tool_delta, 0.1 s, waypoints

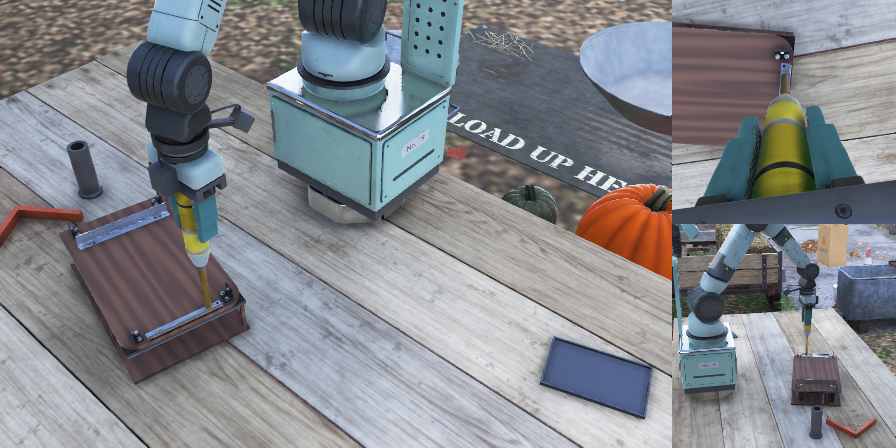R -196 629 726, -1 100 0, 75 1 -66, 36. Camera 871, -1 66 75, 100 1 0

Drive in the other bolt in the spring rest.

R500500501501501500466
